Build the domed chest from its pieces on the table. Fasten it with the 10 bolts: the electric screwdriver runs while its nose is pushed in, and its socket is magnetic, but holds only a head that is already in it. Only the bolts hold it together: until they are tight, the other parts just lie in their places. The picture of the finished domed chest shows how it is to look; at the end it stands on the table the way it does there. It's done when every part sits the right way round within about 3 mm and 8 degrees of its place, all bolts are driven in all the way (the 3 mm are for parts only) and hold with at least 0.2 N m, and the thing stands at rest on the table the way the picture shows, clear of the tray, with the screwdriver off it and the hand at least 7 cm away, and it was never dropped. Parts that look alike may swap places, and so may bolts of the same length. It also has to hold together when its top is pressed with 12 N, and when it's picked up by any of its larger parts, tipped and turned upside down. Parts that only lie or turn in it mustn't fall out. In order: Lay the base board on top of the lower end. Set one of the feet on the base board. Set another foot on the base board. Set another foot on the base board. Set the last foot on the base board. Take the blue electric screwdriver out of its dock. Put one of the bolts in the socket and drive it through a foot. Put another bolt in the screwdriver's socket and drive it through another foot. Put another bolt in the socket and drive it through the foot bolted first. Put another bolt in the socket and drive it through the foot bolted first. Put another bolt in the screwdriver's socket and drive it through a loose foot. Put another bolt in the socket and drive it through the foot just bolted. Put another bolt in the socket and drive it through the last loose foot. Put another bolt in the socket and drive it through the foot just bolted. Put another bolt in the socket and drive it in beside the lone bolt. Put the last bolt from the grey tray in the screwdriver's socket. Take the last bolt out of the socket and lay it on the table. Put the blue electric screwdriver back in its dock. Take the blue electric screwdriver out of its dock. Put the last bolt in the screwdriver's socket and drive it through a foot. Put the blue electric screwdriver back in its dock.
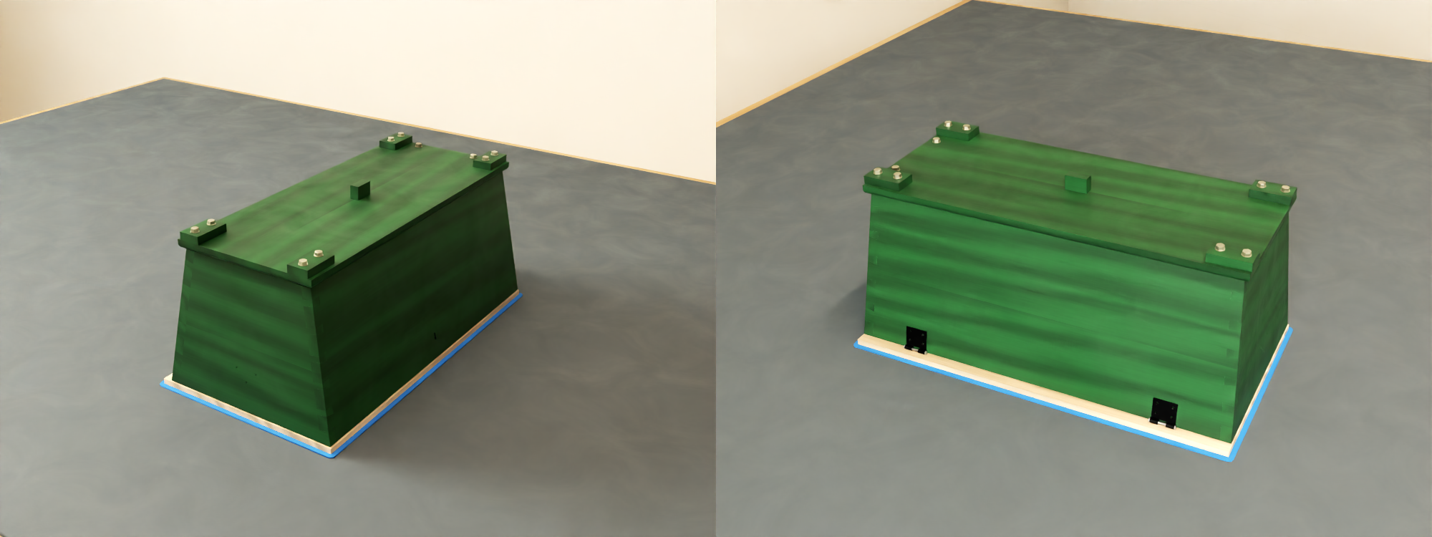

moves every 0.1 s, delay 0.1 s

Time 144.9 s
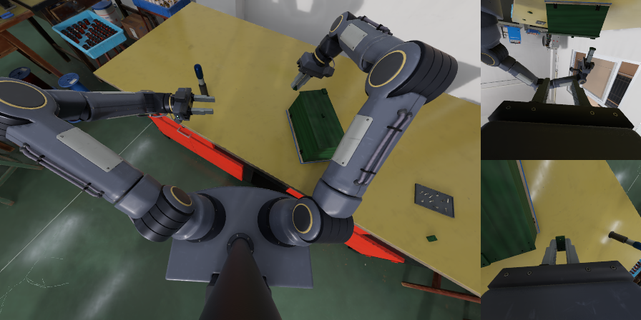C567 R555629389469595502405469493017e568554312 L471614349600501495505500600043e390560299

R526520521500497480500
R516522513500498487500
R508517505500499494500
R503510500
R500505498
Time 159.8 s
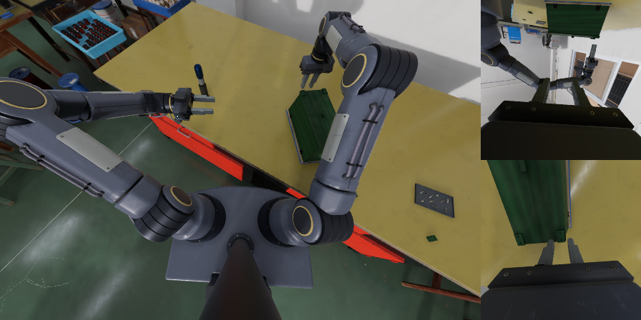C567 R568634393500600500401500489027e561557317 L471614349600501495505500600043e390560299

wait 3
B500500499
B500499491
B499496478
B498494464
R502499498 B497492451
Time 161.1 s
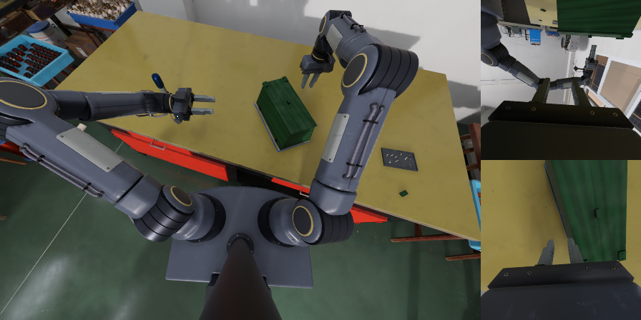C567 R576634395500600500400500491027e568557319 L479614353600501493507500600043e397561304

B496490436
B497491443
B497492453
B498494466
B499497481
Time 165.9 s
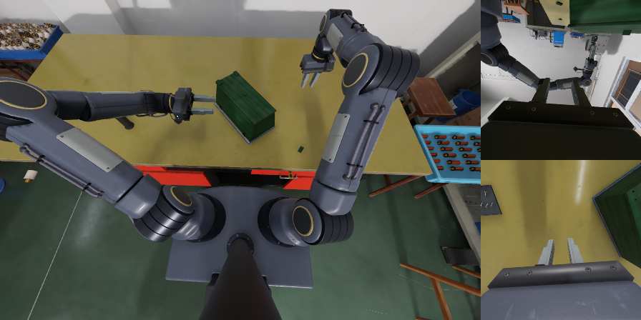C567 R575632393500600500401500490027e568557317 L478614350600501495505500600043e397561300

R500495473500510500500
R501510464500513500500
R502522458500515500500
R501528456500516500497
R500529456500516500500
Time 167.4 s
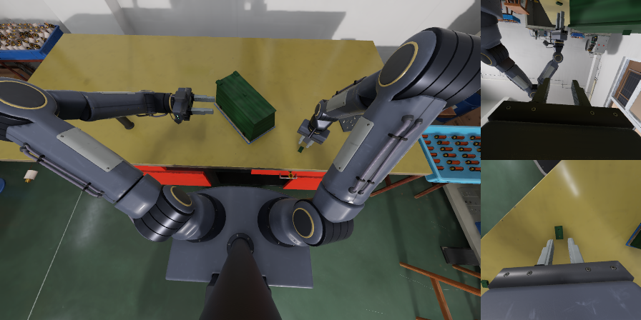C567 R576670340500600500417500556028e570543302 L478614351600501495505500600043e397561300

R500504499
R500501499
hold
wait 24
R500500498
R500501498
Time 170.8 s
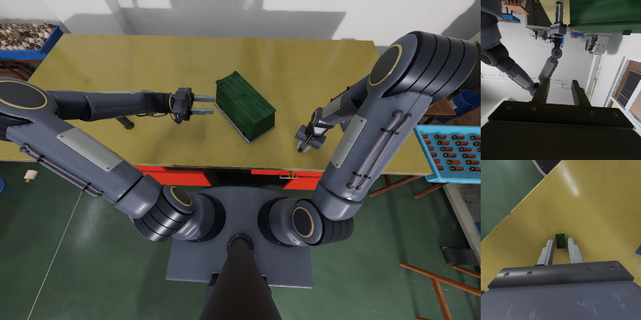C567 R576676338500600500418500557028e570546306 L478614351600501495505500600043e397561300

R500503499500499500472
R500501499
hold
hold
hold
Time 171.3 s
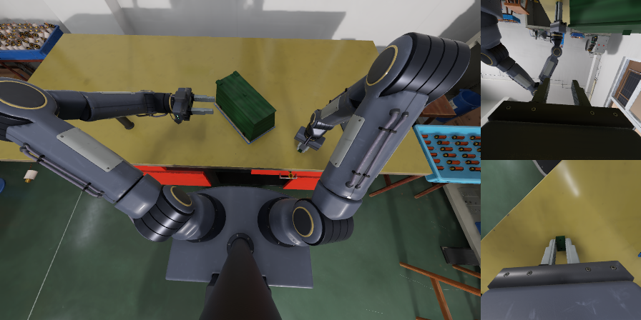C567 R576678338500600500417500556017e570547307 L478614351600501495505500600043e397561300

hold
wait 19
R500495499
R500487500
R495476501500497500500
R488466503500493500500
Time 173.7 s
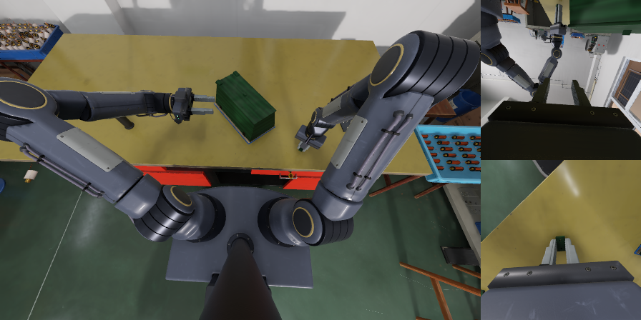C567 R575674338500600500417500556017e570545305 L478614350600501495505500600043e397561300

R478462507500488500500
R468463510500483500500
R462466513500479500500
R460467515500477500500
R458467516500476500500
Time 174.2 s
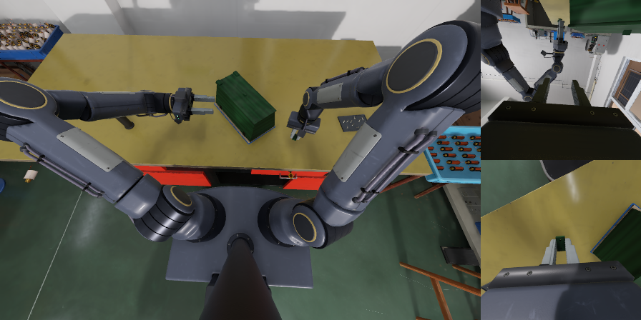C567 R560654344500600500404500529017e565537293 L478614351600501495505500600043e397561300

R459468516500477500500
R459469516500477501500
R458470515500476501500
R457473514500476500500
R457477515500475500500
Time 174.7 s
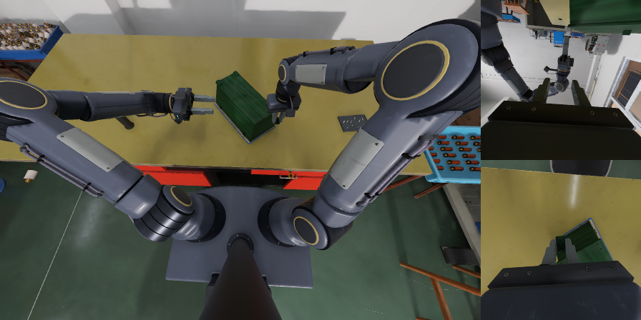C567 R537638353500600500401500484017e560535291 L478614351600501495505500600043e397561300

R457486515500475500500
R457497514500475501500
R464508511500479501500
R476517508500486500500
R488517504501493500500
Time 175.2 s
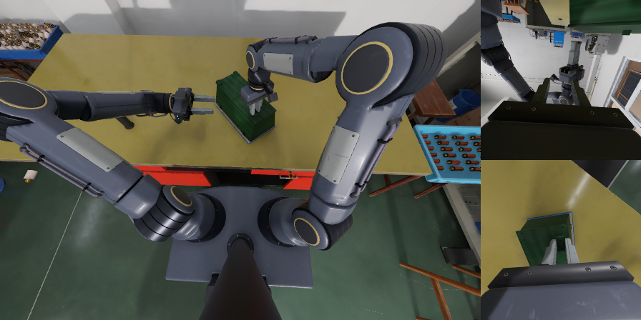C567 R515635360500600499417500444017e552539300 L478614351600501495505500600043e397561300

R496513501
R500507499
R501503499
hold
hold
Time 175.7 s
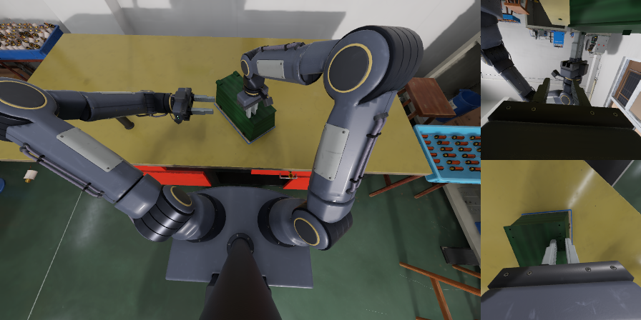C567 R513640361500600500419500441017e549542303 L478614350600501495505500600043e397561300

hold
hold
hold
R501499499
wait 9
R502500498
R503500496
R505501493
R506502490
R507503490
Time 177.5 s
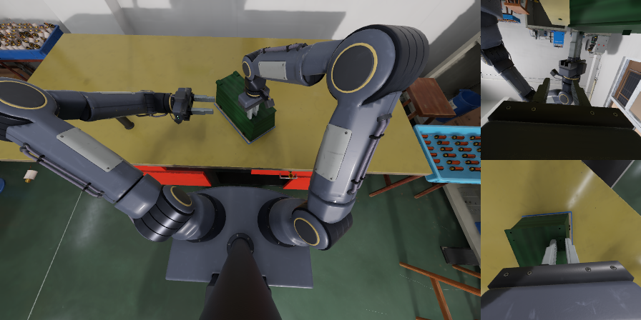C567 R514641359500600500419500441017e550541302 L478614350600501495505500600043e397561300

R507503491
R505503493
R503504496
R502503498
R502503498
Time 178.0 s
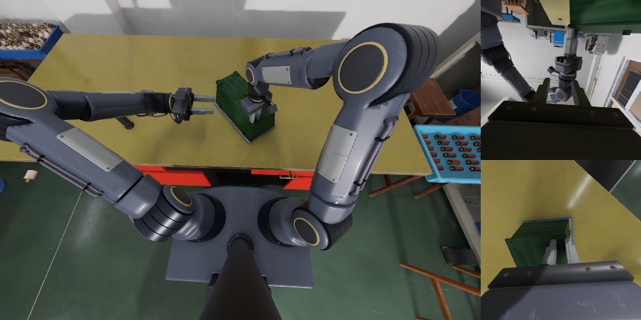C567 R517643356500600500419500441017e551540301 L478614351600501495505500600043e397561300

R501502499
R501501499
R501502499
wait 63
R500502499500500500515
R500502499500500500510
hold
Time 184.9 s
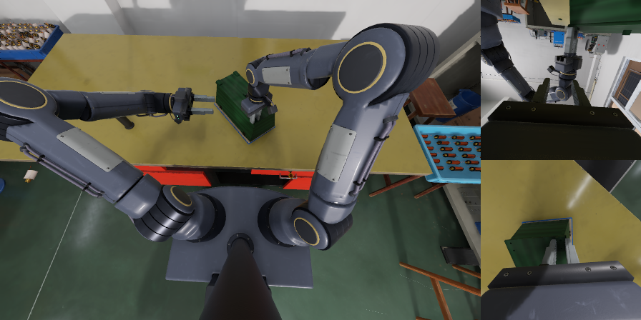C567 R517644356500600500419500441017e551540301 L478614351600501495505500600043e397561300

hold
R502498499
R501492498
R505484498500500500515
R513479498
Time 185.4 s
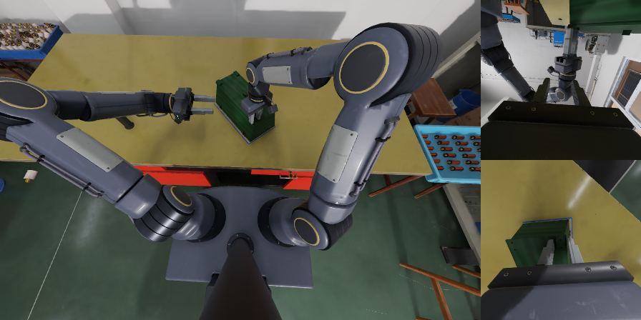C567 R517642356501600500419500441027e551540301 L478614350600501495505500600043e397561300

R524482497
R536492495500499500500
R545501493
R550507493500499500500
R552510492
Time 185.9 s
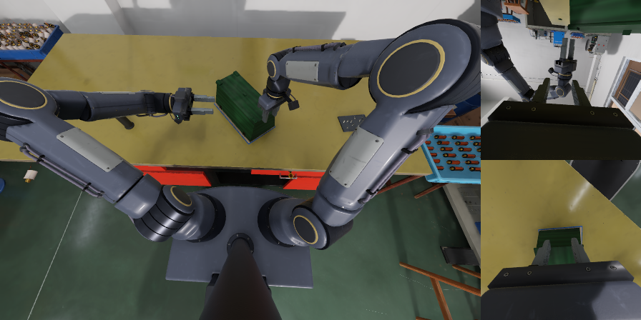C567 R534637354500600500420500440042e561536294 L478614351600501495505500600043e397561300

R550510491500499500500
R549510491
R548509491
R550509491500499500500
R550510491
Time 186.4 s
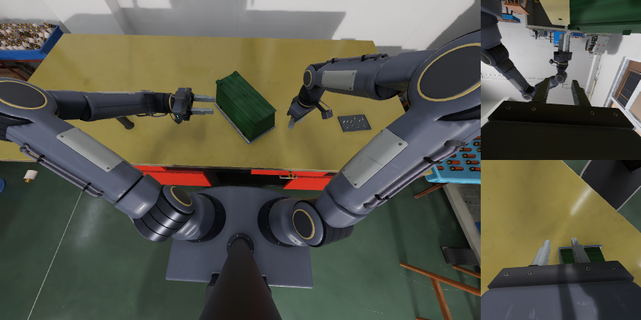C567 R561643349500600500421500439042e572536289 L478614351600501495505500600043e397561300

R549511491
R549510492500499500500
R551510492
R550511492
R549511492500499499500
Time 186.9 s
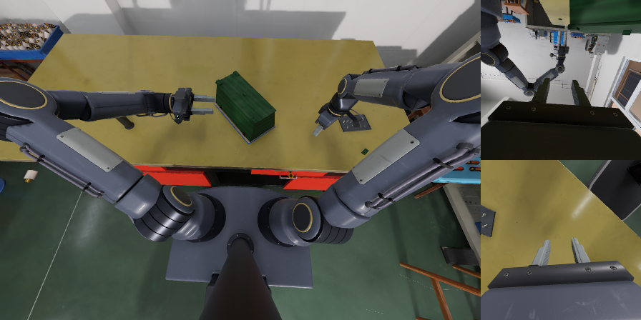C567 R589649345500600500422499438042e582538286 L478614351600501495505500600043e397561300

R549510493
R549510492
R547510492501499500500e514510505
R548510492
R550510492500499499500
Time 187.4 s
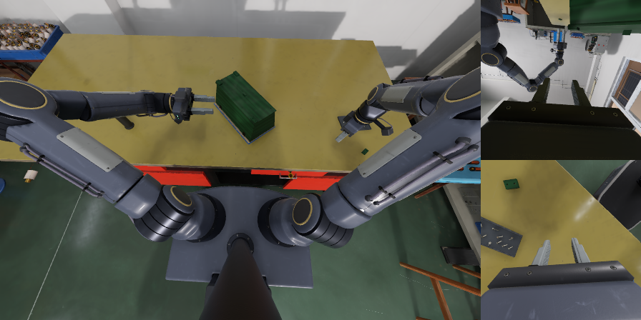C567 R615655341500600500423500437042e590543288 L478614351600501495505500600043e397561300

R551511492
R550512492500499500500
R548514493
R545517494
R537520495
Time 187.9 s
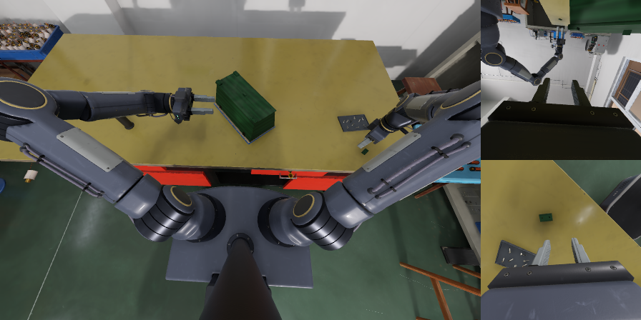C567 R642662337500600499424499435042e602552291 L478614351600501495505500600043e397561300

R526523496
R515522497
R506516498
R500508500501499499500
hold
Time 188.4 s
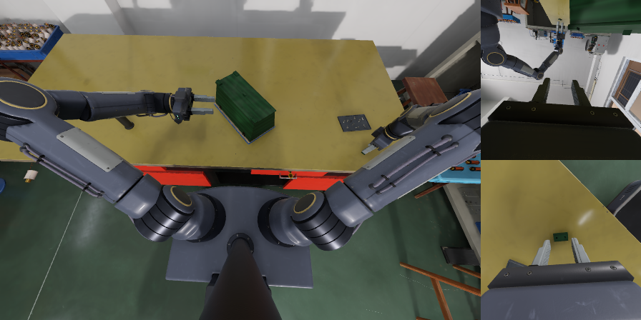C567 R652673336500600500424500435042e609563294 L478614351600501495505500600043e397561300

R499500499500500500500
R500499499
hold
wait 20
R500500498
R501502497
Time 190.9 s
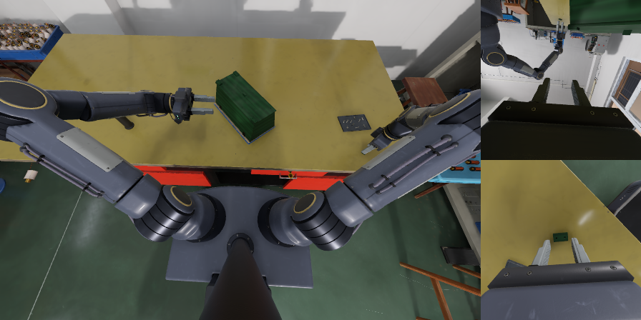C567 R652673336500600500424500435042e610563295 L478614351600501495505500600043e397561300

R502504497
R502505497
R501507497
R500506498
R500504499
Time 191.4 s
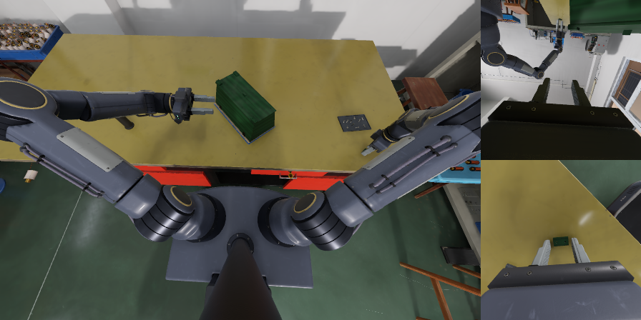C567 R653676334500600500424500435042e611565295 L478614351600501495505500600043e397561300

R500502499500500500460
R499501499500500500460
R499500499500500500460
hold
R500499499500500500468
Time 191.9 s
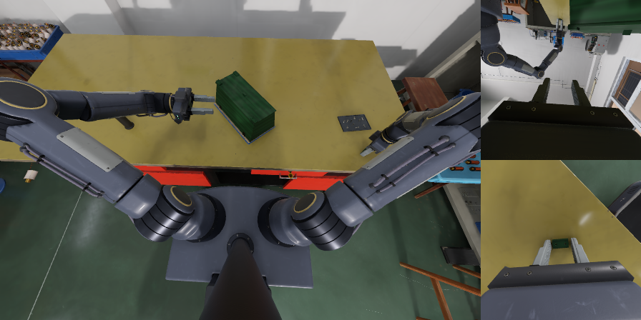C567 R653678334500600500424500435032e611566295 L478614351600501495505500600043e397561300

hold
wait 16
R499495500
R499489500
R493480501500498500500
R485471503500495500500
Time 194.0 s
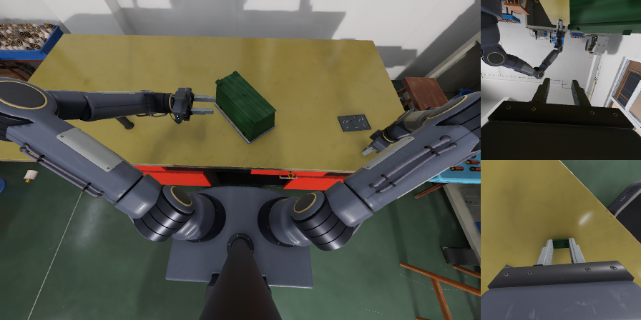C567 R653676334500600500424500435031e611565295 L478614351600501495505500600043e397561300

R475469507500490500500
R465473508500487500500
R457478510500485500500
R453480512500484500500
R452483514500483500500
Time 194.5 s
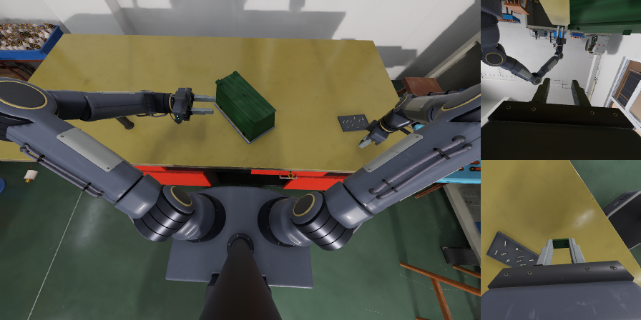C567 R638662339500600500438500422031e602552291 L478614351600501495505500600043e397561300

R452484514500483500500
R453485513500483500500
R453485512500483501500
R452485512500483501500
R454485513500483500500
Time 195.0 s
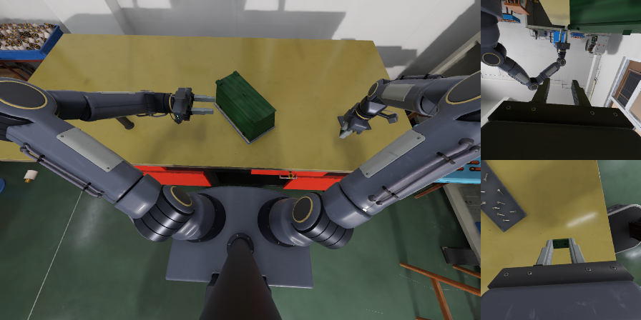C567 R612653347500600500466500406031e593545289 L478614351600501495505500600043e397561300

R454485514500483500500
R452484513500483501500
R452484512500483500500
R453484512500483500500
R452484513500483500500
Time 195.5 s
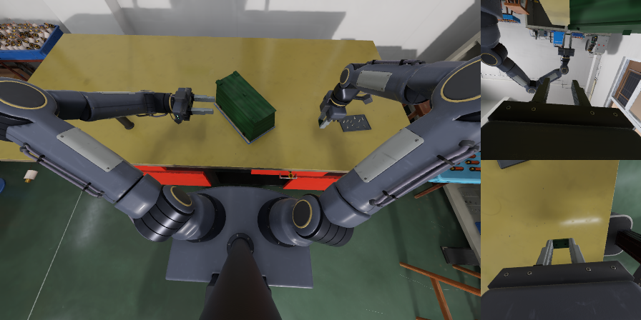C567 R586645354501600500498500400031e586541289 L478614351600501495505500600043e397561300

R454484513500484500500
R453484513500483501500
R455485513500483501500
R454485513500483500500
R454486513500483500500e481503516
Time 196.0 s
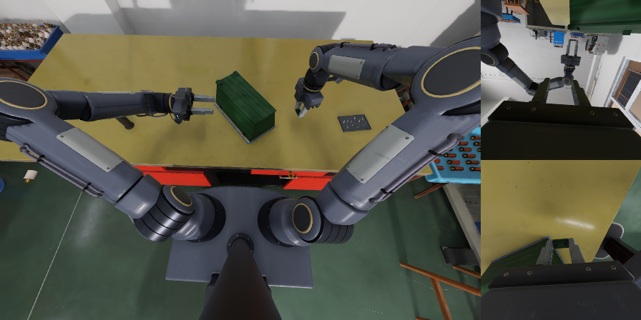C567 R560636362500600500530500405031e579541295 L478614351600501495505500600043e397561300

R456492512500484501500
R459500510500486501500
R468509507501489500500
R479517506501492500500
R490517503
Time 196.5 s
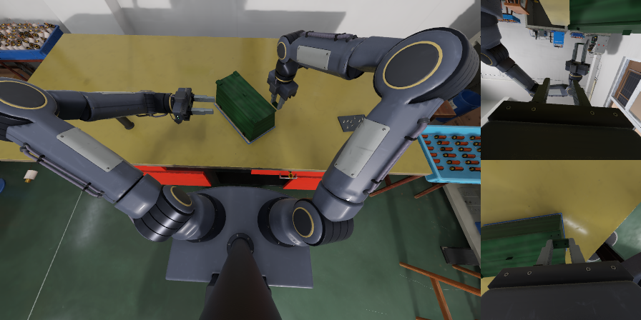C567 R538635368501600500555500417031e570545304 L478614350600501495505500600043e397561300

R496512501
R500506499500499500500
R501502498500499500500
hold
R501499499
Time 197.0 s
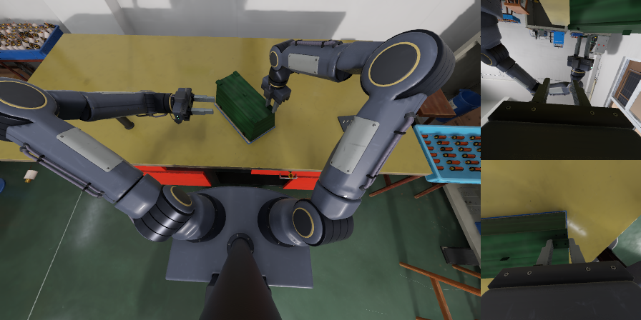C567 R535641369500600500559500419031e569547307 L478614350600501495505500600043e397561300

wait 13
R502500500
R504501501
R505502503
R506503503
R505503502
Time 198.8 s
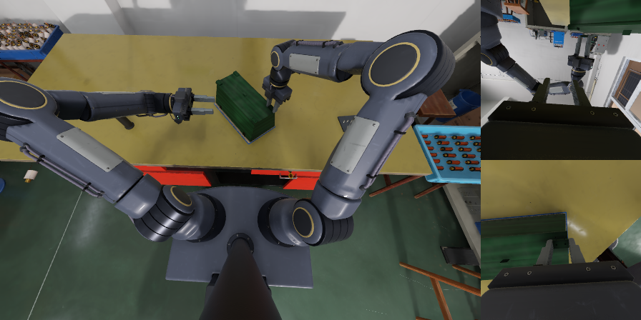C567 R536641370500600500559500419031e569548308 L478614350600501495505500600043e397561300

R504502501
R502502500
R501503499
R500503499500499500500
R500502499
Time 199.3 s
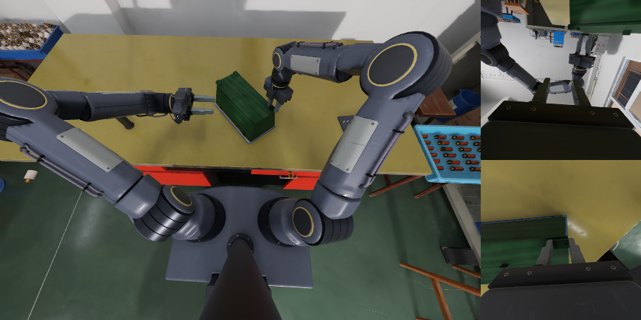C567 R538643371500600500559500419031e569548309 L478614350600501495505500600043e397561300

R500501499
R501501499
hold
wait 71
L499499499
L493500500504499503500
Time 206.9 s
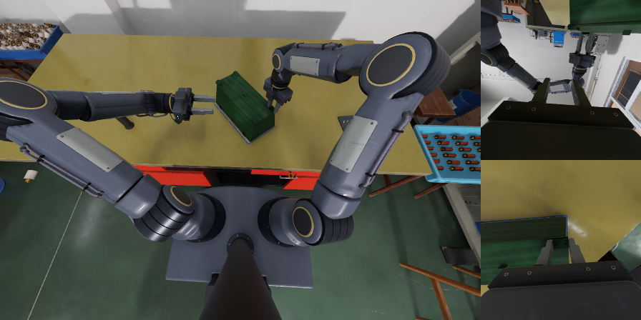C567 R538644371500600500560500420031e570549309 L478614350600501495505500600043e397561300

L484502501509497506525
L470504503516496510500
L457505504522495514500
L449505504526496518500
L447505504527497520500
